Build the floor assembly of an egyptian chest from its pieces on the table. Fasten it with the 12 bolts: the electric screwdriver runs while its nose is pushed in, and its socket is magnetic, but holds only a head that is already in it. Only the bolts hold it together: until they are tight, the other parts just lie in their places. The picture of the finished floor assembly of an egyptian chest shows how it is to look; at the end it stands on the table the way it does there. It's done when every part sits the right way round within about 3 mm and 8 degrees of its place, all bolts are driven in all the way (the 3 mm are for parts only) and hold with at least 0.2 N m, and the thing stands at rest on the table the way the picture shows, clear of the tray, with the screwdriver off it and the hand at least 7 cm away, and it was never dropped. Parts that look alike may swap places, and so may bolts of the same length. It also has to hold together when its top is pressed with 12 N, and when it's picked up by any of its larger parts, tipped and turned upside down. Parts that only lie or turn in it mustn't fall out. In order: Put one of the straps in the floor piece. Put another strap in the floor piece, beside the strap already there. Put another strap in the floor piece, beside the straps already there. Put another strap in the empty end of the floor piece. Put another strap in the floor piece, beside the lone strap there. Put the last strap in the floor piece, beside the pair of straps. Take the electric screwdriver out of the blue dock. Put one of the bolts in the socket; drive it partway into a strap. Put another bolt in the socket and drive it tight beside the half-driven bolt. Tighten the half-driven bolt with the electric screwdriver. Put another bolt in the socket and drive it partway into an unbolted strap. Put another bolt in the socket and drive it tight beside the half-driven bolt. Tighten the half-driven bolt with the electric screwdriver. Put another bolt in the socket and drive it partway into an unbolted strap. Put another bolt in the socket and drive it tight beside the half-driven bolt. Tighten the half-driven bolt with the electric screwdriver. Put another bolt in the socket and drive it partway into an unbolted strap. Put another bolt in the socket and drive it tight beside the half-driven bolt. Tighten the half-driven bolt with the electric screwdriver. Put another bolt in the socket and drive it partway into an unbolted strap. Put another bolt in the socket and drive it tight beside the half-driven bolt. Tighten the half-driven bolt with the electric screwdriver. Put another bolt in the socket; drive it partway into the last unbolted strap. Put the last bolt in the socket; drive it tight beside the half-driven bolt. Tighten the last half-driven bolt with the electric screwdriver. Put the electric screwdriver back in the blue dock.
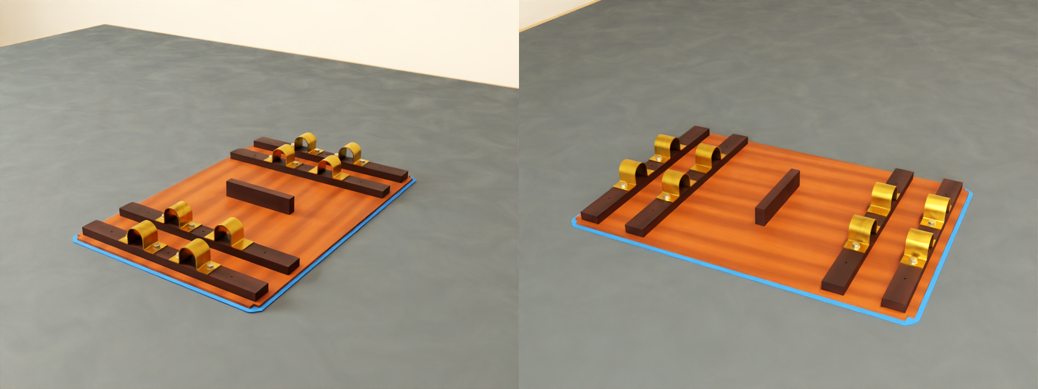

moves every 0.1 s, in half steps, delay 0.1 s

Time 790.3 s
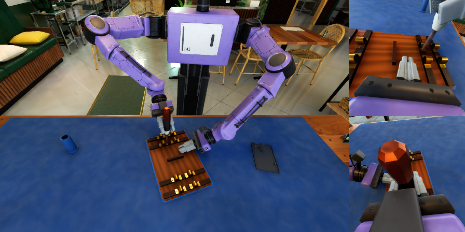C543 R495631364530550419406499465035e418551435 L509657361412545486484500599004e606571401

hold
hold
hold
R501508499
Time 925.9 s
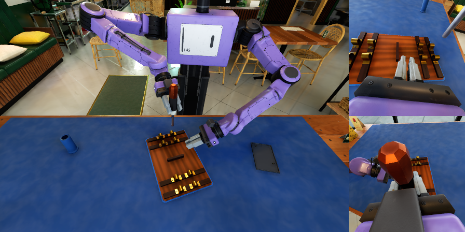C543 R507607370532554423408500461035e422537436 L520647361416552485484502599010e631584414

R611486467497528500500 L632502477500504446500
R601486471497526500500 L640506474502504442500
R582488478496520499500 L646506474502504439500
R561490485497514497500 L649506474502506439500
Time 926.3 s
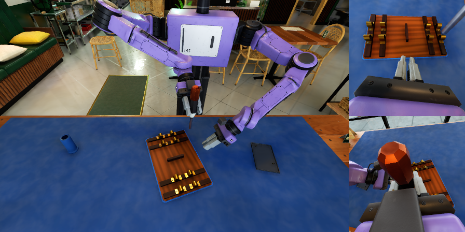C543 R525605364519554418403499477035e445534421 L542647357435575487487506599010e637569413

R537494492499508499500 L652504477503506438500e508428500
Re520502492 L653504476503508438500
L654502474505508439500e497442497
L656504476505508439500
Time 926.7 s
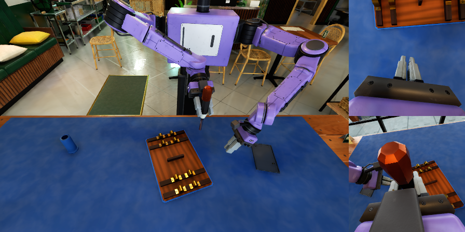C543 R531604363515553417402500482035e451534418 L568648353464593490493508599010e639559414

L656498473505506439500
L654500474506506438500
L653498476506508438500
L647496476508508439500
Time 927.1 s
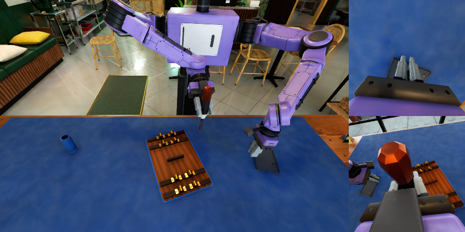C543 R531604363515553417402500482035e451534418 L594648349497600494500506600010e637552413

L636500479508508445500
L616508481506506452500
L582520487505504465500
L547532493
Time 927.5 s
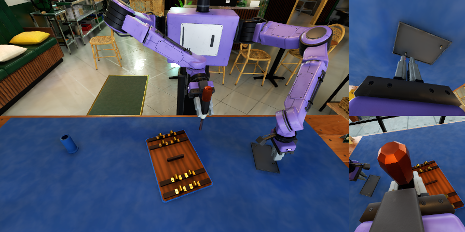C543 R531604363515553417402500482035e451534418 L617649346527596498505501600010e633550410

L520534497501500490500
L506528500
L499518501
hold
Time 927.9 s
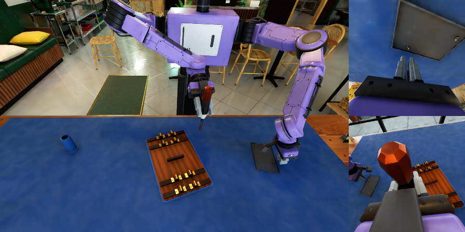C543 R531604363515553417402500482035e451534418 L621654346533594499505499600010e631553408

L499502501
hold
hold
hold
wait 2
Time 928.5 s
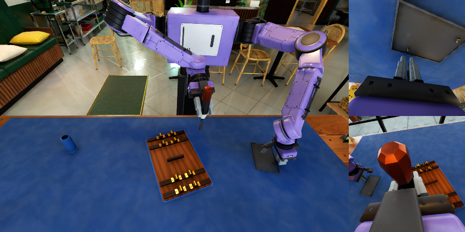C543 R531604363515553417402500482035e451534418 L621655346533594499505500600010e630553408

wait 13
L497500500500504500500
L492502497500510500500
L486502497500516500500
L486504497500516500500
L490506499
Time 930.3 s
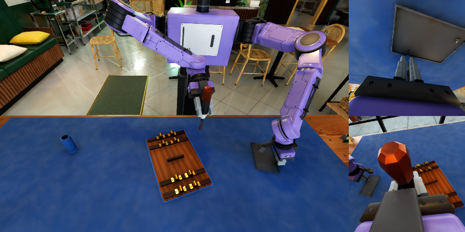C543 R531604363515553417402500482035e451534418 L619655345533594496512499599010e630553408

L494508500
L499510501
L499510501
L499508501
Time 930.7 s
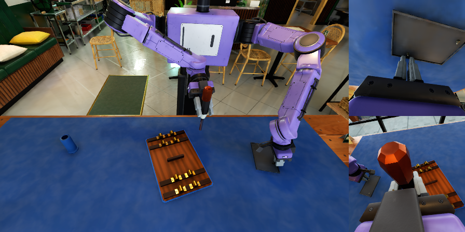C543 R531604363515553417402500482035e451534418 L618657345533594496514499599010e629554408

L497506500
hold
L500502500
hold
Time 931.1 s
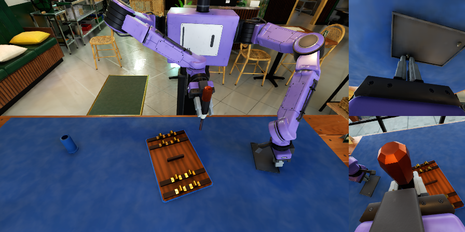C543 R531604363515553417402500482035e451534418 L618658345533594496514499599010e629555407

L501500501500500500497
L500498500500500500509
L499498501500500500503
hold
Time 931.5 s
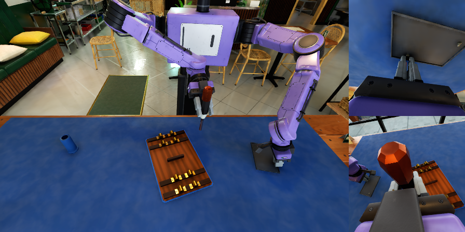C543 R531604363515553417402500482035e451534418 L618658345533594496514499599008e629555408

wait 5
L499500501
L496500501
L494500503
L493500501
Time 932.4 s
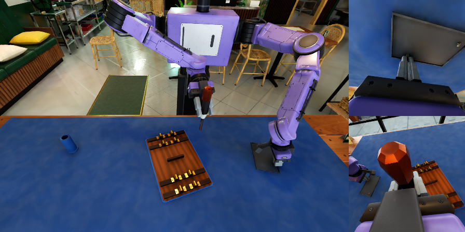C543 R531604363515553417402500482035e451534418 L617658345533594496514499599004e629555407

L493500501
L493500501
L493500501
hold
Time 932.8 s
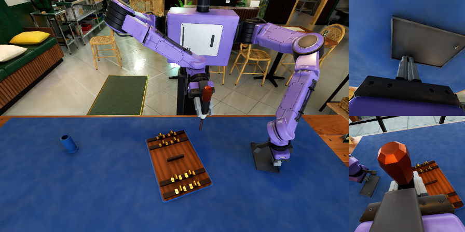C543 R531604363515553417402500482035e451534418 L616658345533594496514499599004e628555407

L496502501
hold
L499504501
L500506500
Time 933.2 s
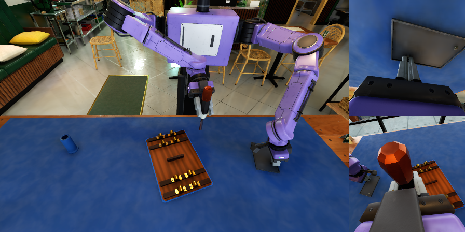C543 R531604363515553417402500482035e451534418 L616658345533594496514499599004e628555407

L500500500
hold
hold
hold
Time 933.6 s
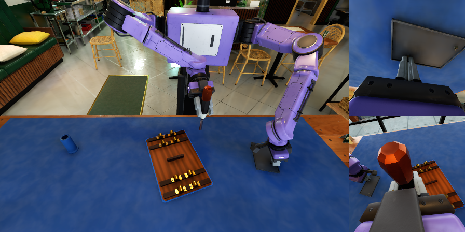C543 R531604363515553417402500482035e451534418 L616658345533594496514499599004e628555407

hold
hold
hold
L500500500500500500497
hold
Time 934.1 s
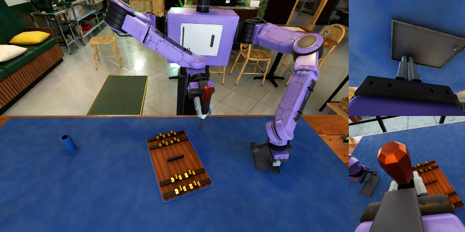C543 R531604363515553417402500482035e451534418 L616658345533594496514499599002e628555407

hold
L499498501
L500494500
L501488501500500500509
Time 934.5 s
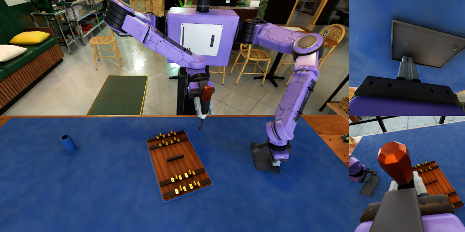C543 R531604363515553417402500482035e451534418 L616658345533594496514499599002e628555407

L501480501
L500482503
L499488501500500500509
hold
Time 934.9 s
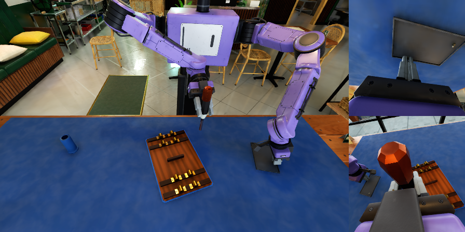C543 R531604363515553417402500482035e451534418 L616655345533594496514499599003e629553408

L500498500500500500509
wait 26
L500496500
L500480500
L494466503499500504500
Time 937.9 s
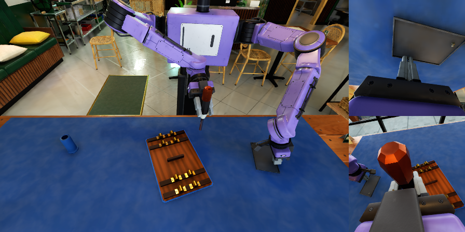C543 R531604363515553417402500482035e451534418 L616655345533594496514499599003e629553408

L479458510497498517500
L455464519495496535500
L428478526492494555500
L408490532492492569500
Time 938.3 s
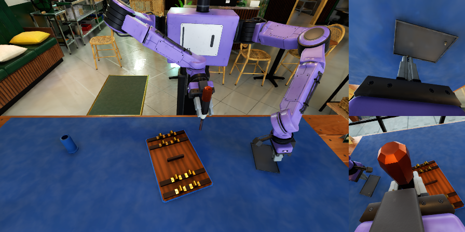C543 R531604363515553417402500482035e451534418 L611649347521598494513503599003e636550412

L398496536492490578500
L396494537494490582500
L398492539495490583500
L399488540495492583500
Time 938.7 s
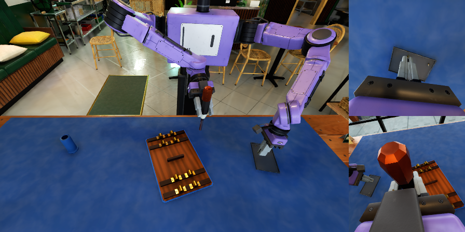C543 R531604363515553417402500482035e451534418 L594648353478597490504511599003e648556422

L401486542496492585500
L402484540496492585500
L403484542498492583500
L405482540498492583500
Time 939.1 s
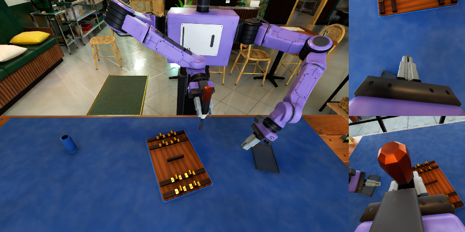C543 R531604363515553417402500482035e451534418 L576646360436576486494513599003e654566430

L408480540501494583500
L411478537501494583500e490606535
L412480536502496579500e476618535
L415484533501496572500e464622535
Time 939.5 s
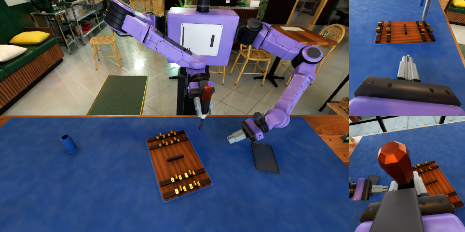C543 R531604363515553417402500482035e451534418 L559643366409538484486507599003e653582435

L416486526501498561500e454616531
L418488519501498550500e446604525
L416490509501498533500e442588518
L418494502500498520500e442570509
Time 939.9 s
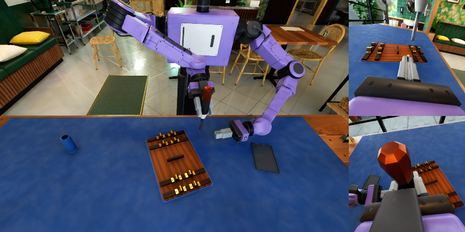C543 R531604363515553417402500482035e451534418 L544640370401505484484502599003e645600439

L424496497
L435496494e456534493
L451498493
L466498494
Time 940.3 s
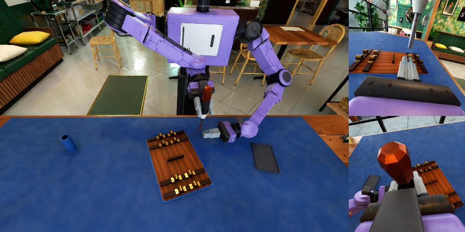C543 R531604363515553417402500482035e451534418 L533639369401499483483501599003e638606439

L480500497
hold
hold
hold
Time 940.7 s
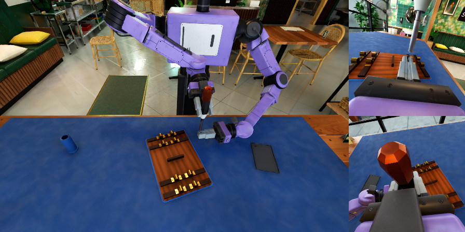C543 R531604363515553417402500482035e451534418 L528639368401499483483501599003e635608437

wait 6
L500498500
L499496499
L499494499
L500490500
L500488500
L500488500
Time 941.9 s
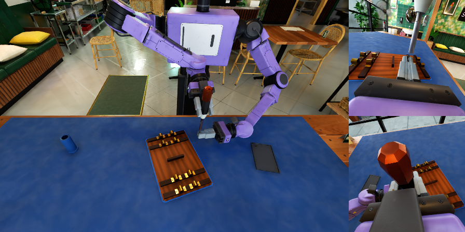C543 R531604363515553417402500482035e451534418 L528638368401499483483501599003e635607437

L500490500
L501492501
L501492501
L503492503
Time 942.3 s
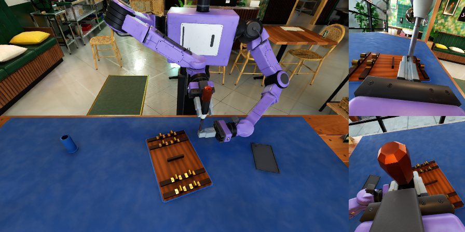C543 R531604363515553417402500482035e451534418 L528636368401499483483501599003e636607437

L504490501
L504490501501500501509
L506492500
L507494501
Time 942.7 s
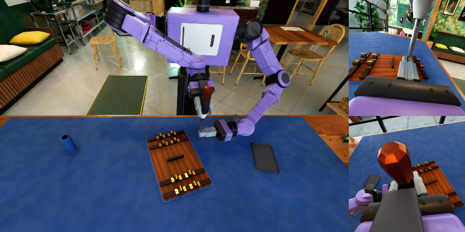C543 R531604363515553416402500482035e451533418 L529635368401500483483501599003e637606437

hold
L504496501
L501498501
L500502500
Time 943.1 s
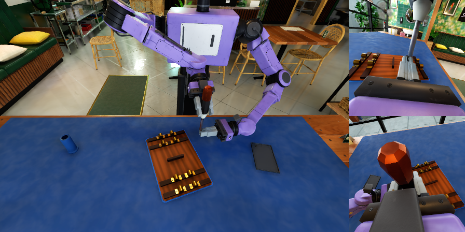C543 R531604363515553417402500482035e451534418 L530635368401500483483500599003e638606438

L497506503
L494506506
L494504508
hold
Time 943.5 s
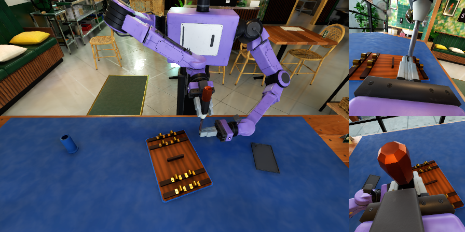C543 R531604363515553417402500482035e451534418 L529636369401499483483500599003e637607438

hold
hold
hold
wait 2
L500500500500500500490
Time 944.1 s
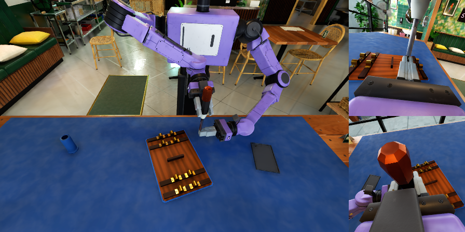C543 R531604363515553417402500482035e451534418 L529636369401499483483500599003e637607438

hold
hold
L500496500
L500492500
L500490500
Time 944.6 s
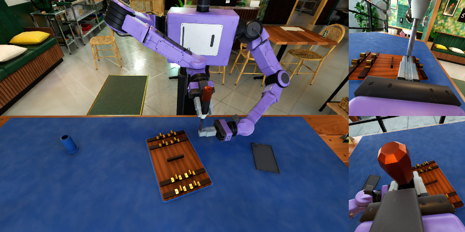C543 R531604363515553417402500482035e451534418 L529636369401499483483500599002e637607438

L499490501
L499488501
L499488501
L499486501
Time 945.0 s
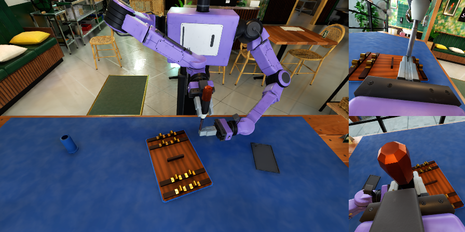C543 R531604363515553417402500482035e451533418 L529635369402500483483500598002e638606438

L499486501
L499486501
L500488500
L500490500
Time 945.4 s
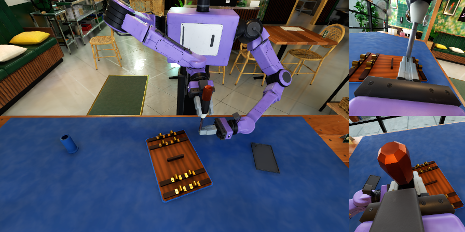C543 R531603363515553416402500482035e451533418 L529634369402500483483500598002e638605438

hold
hold
L499496501
L499504501
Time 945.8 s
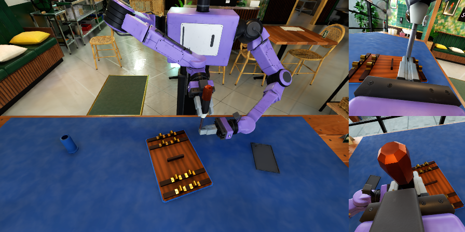C543 R531603363515553416402500482035e451533418 L529633369401500483483500599003e638605438

L500508500
L500508500
L500504500499500501500
hold
